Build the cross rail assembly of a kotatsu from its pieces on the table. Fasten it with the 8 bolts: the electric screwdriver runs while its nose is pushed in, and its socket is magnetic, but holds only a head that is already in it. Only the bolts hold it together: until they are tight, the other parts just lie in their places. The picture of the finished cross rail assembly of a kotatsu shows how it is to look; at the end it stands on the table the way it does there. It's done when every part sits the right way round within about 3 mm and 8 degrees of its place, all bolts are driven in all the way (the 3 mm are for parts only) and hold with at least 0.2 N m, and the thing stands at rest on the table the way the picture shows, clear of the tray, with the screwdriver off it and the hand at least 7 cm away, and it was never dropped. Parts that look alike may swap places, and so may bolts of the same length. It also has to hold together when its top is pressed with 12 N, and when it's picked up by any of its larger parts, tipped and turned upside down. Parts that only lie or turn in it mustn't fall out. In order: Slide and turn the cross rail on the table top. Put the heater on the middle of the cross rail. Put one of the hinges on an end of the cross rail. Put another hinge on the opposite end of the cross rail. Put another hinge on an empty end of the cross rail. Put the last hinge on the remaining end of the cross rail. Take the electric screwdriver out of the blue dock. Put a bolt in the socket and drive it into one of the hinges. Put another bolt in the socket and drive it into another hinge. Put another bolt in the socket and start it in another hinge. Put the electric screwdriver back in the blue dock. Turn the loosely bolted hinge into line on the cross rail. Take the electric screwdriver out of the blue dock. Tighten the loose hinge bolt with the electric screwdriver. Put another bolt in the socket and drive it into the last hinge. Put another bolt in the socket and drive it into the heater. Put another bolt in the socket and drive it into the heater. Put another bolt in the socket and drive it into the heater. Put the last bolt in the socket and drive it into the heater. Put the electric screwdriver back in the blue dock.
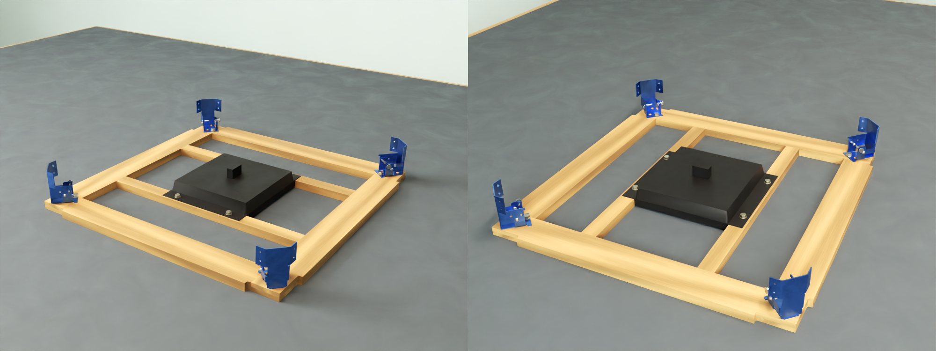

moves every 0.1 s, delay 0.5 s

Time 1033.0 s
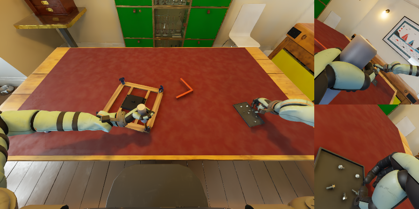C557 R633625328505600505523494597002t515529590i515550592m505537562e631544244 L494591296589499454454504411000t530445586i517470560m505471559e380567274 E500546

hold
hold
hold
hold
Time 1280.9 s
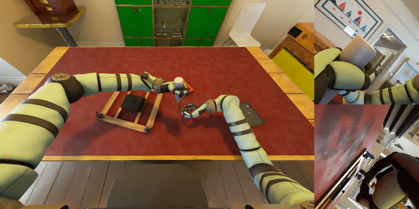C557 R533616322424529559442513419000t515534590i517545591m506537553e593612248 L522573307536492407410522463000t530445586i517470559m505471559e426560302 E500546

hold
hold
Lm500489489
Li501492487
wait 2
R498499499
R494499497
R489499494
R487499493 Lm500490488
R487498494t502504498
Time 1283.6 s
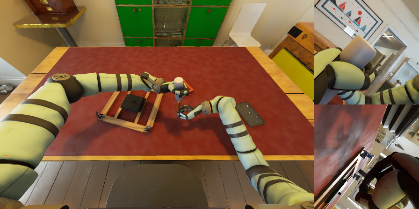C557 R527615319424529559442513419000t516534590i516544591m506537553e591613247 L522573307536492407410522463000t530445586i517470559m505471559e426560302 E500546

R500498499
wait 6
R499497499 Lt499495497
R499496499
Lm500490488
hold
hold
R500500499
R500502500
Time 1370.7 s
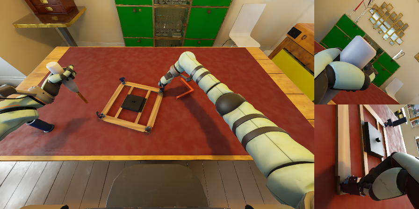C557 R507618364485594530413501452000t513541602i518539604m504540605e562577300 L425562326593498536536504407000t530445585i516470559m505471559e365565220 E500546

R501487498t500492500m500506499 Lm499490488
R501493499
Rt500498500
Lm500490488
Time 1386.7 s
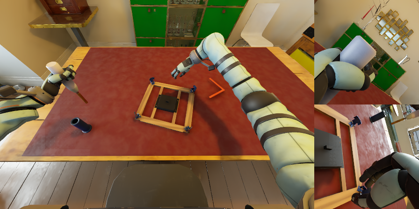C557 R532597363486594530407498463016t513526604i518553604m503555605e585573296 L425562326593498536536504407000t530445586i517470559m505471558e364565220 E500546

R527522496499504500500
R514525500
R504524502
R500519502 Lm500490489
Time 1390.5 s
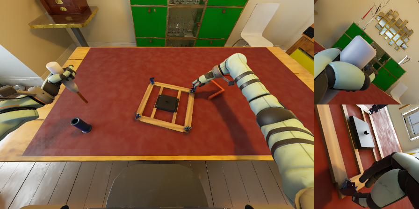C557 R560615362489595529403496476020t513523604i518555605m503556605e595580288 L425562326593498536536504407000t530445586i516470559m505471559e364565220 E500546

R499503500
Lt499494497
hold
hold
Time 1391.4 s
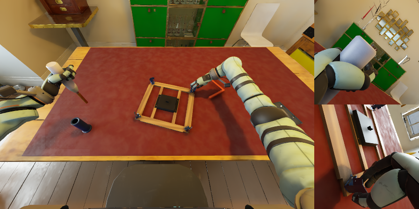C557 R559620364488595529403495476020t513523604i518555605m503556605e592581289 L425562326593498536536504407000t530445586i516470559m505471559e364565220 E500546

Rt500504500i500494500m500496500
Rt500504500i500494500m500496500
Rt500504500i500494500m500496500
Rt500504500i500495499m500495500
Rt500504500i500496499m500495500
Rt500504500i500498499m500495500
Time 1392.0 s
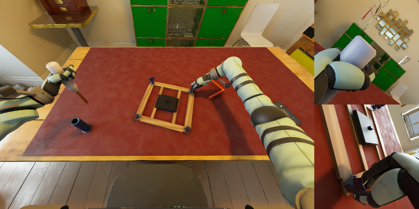C557 R559620364488595529403495476010t513528604i518549606m503551605e592581289 L425562326593498536536504407000t530445586i516470559m505471559e364565220 E500546

Rt500502499i499497499m500500499
Rt500507497i499494498m500500499
Rt501512495i499490496m500498498
Rt501513495i499489496
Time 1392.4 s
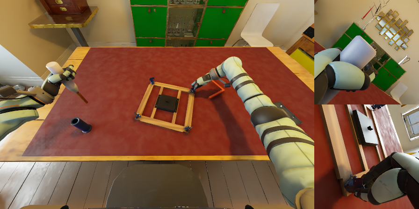C557 R559620364488595529403495476000t513532604i518544606m503546605e592581289 L425562326593498536536504407000t530445586i516470559m505471559e364565220 E500546

Rm500496499
Lt498495496i502493487
Rm500496498
hold
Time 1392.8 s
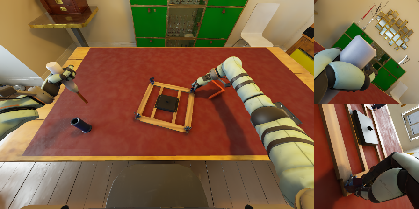C557 R559620364488595529403495476000t513534604i518543606m503545605e592581289 L425562326593498536536504407000t530445586i516470559m505471559e364565220 E500546

hold
hold
Rm501497498
hold
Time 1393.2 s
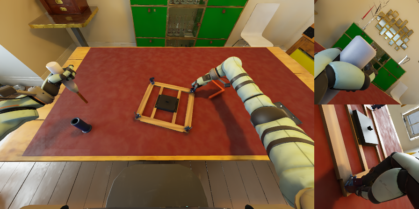C557 R559620364488595529403495476000t513534604i518543606m503544605e592581289 L425562326593498536536504407000t530445586i517470559m505471559e364565220 E500546

hold
Rm500498499
hold
Rt502512495
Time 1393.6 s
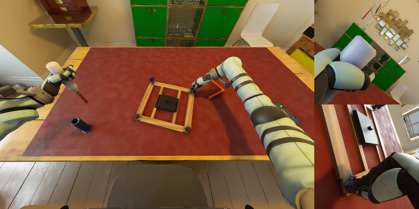C557 R559620364488595528403495476000t513534604i518542606m503544605e592581289 L425562326593498536536504407000t530445585i517470559m505471559e364565220 E500546

hold
hold
Lm500490487
hold
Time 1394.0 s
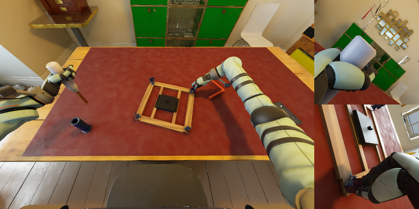C557 R559620364488595529403495476000t513534604i518543606m504544604e592581289 L425562326593498536536504407000t530445585i517470559m505471559e364565220 E500546

Lt499496498
hold
Lm500490488
hold
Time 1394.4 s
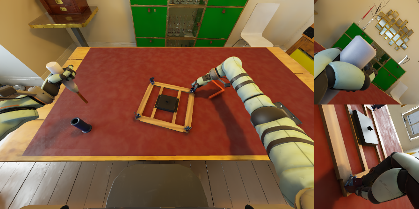C557 R559620364488595529403495476000t513534604i518543606m504544604e592581289 L425562326593498536536504407000t530445585i517470559m505471559e364565220 E500546

hold
hold
hold
hold
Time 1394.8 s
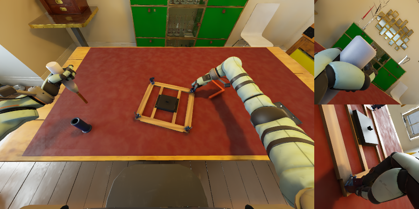C557 R559620364488595529403495476000t513534604i518543606m504544604e592581289 L425562326593498536536504407000t530445585i517470559m505471558e364565220 E500546

hold
hold
hold
hold
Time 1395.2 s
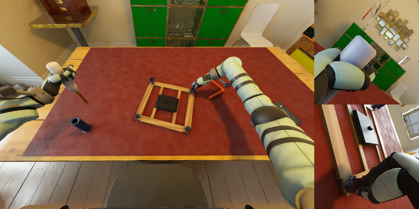C557 R559620364488595529403495476000t513534604i518543606m504544604e592581289 L425562326593498536536504407000t530445585i517470559m504471558e364565220 E500546

hold
Li501492486
Lt498495497
hold
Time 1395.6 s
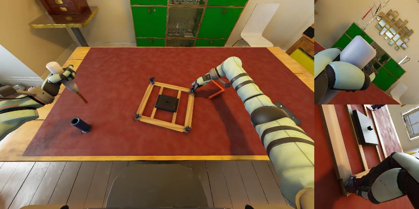C557 R559620364488595529403495476000t513534604i518543606m504544604e592581289 L425562326593498536536504407000t530445585i517470559m504471558e364565220 E500546

hold
hold
hold
hold
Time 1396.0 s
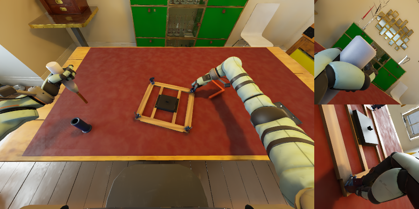C557 R559620364488595529403495476000t513534604i518543606m504544604e592581289 L425562326593498536536504407000t530445585i517470559m504471558e364565220 E500546

hold
hold
Rm500498500
hold
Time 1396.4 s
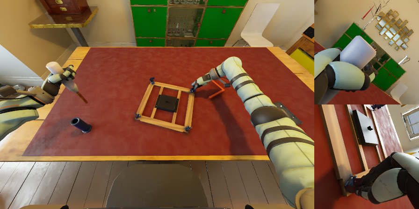C557 R559620364488595529403495476000t513534604i518543606m504544604e592581289 L425562326593498536536504407000t530445585i516470559m504471558e364565220 E500546

Ri499489495
Rm500498499
Lm501490489
Ri497490496
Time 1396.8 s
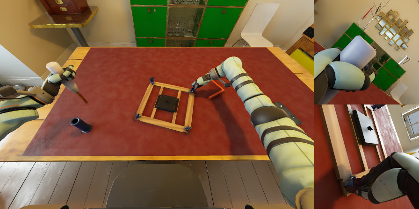C557 R559620364488595529403495476000t513534604i518543606m504544604e592581289 L425562326593498536536504407000t530445585i516470559m504471558e364565220 E500546

hold
hold
hold
hold
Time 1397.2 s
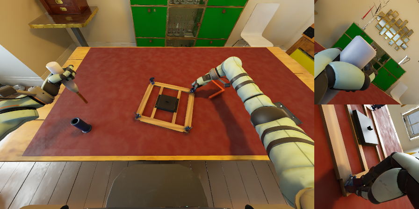C557 R559620364488595529403495476000t513534604i520542605m504545605e592581289 L425562326593498536536504407000t530445585i516470559m504471558e364565220 E500546

Lm500490488
hold
R501495499
R501491499
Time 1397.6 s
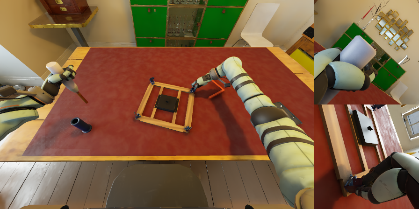C557 R559620364488595529403495476000t513534604i518543606m504545605e592581289 L425562326593498536536504407000t530445585i516470559m505471559e364565220 E500546

R502484499t502511496i499489495
R502479499501499500500m500496498 Li502493487
R501478499502494499500i499489495m500495497
R499481500504487498500t502507497i499494497m500497498 Lt499499500
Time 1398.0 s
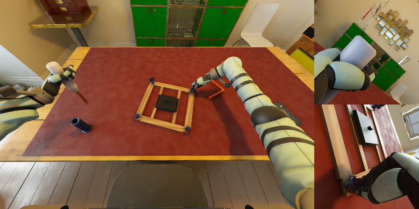C557 R559620364488595528403495476000t513534604i518543606m504545605e592581289 L425562326593498536536504407000t530445585i516470559m505471559e364565220 E500546

R498489501506484498500i499495498m500498499 Lt499500500
R498498501505484499500 Lt499501500i502492489
R499508500503489499500 Lm499490490
R500516499502496499500
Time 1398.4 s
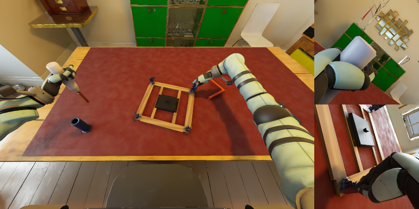C557 R559613364488595529404496474000t512539602i518538604m503544604e593578290 L425562326593498536536504407000t530444585i517470557m505470557e364565220 E500546

R501515498
R501511497
R501506498 Li501492490
Rt502508497m501497499
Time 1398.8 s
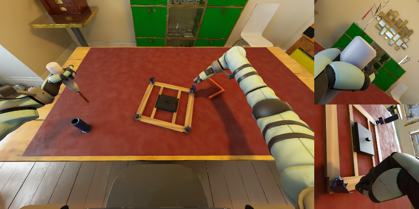C557 R558612365482593533413500451000t512540602i518538604m503543604e589575293 L425562326593498536536504407000t530446586i517470557m505470557e364565220 E500546

hold
Lm501491489
hold
Lt499498500
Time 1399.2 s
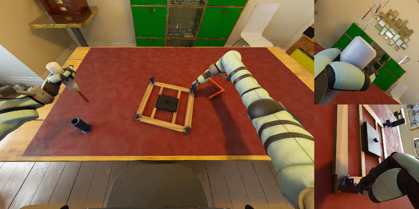C557 R558616365483593534413501451000t512539602i517536603m503543604e588577294 L425562326593498536536504407000t530446586i517470557m504470558e364565221 E500546

hold
Li502492491
hold
hold
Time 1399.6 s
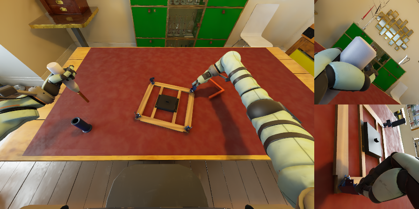C557 R558616366483593534413502451000t511539602i517534603m504543605e587577294 L425562326593498536536504407000t530446586i516470557m504470557e364565221 E500546

Lt499499499
Lm500490490
Li501492491
hold
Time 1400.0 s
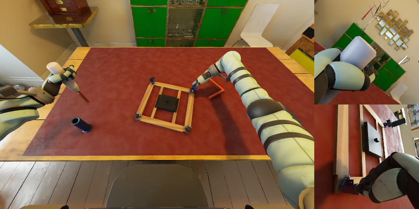C557 R558616366483593534413502451000t511539602i517534603m504543605e587577294 L425562326593498536536504407000t530446586i517470558m505470557e364565221 E500546

hold
hold
hold
hold
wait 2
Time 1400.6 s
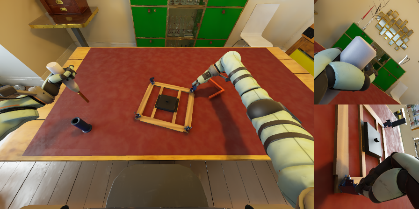C557 R558616366483593534413502451000t511539602i517534603m504543605e587577294 L425562326593498536536504407000t529446586i516469558m505470558e364565221 E500546

Lt499498499
Lm500491489
hold
Li502492491
Lt498498498
hold
Lt499499499
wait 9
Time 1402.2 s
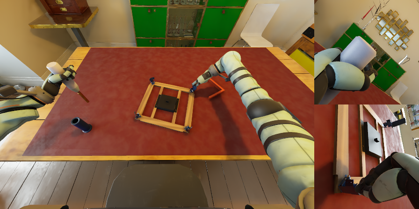C557 R558616366483593534413502451000t511539602i517534603m504543605e587577294 L425562326593498536536504407000t529446585i517469558m505470558e364565221 E500546

hold
hold
R501502498t503506498i500501500m500498499
R502498498t502495501i501511503m499507501
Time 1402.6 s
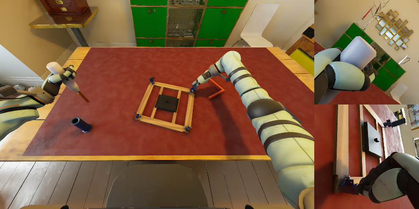C557 R558616366483593534413502451000t511539602i517534603m504543605e587577294 L425562326593498536536504407000t529446585i517469558m505470558e364565221 E500546

R502492499t502481502i502522503m499517501
R501482500t502477503i501524503m500520501
R500477499t501478502i500518501m500515500 Lm499491488
R500482498i499512500
R500489498
R501495499m500501500 Li501491491m500491489
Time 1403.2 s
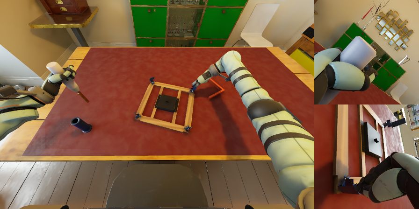C557 R558616365483593533413502451000t512539602i518539604m504546605e588576293 L425562326593498536536504407000t529446585i517469558m505470558e364565221 E500546

R501498499t500499500
hold
hold
Lt500499500
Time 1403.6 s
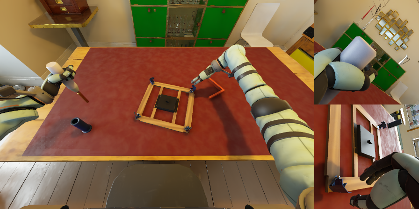C557 R558608365483593534413502451035t513516605i518562606m503564605e590574294 L425561326593498536536504407000t529446585i517469558m504470557e364565220 E500546

Lm501491489
Lt499499500
hold
hold
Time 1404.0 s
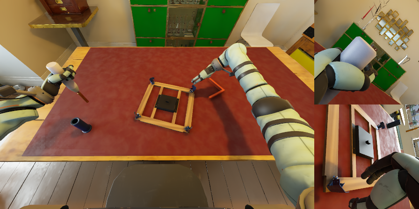C557 R558608365483593533413501451038t512514605i518564606m503564605e590574294 L425562326593498536536504407000t529446585i516469558m504470557e364565220 E500546

hold
Li502492491
hold
Lt499498499
Lt499499499
hold
hold
Lt500499500
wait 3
